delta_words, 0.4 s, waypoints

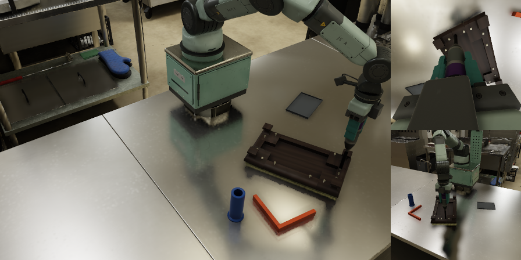R 459 691 797, 0 100 0, -70 0 -71, 33. Camera 882, 0 65 76, 100 0 0

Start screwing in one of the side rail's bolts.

R left 2 up 2 away 2 ccw 2 close 33
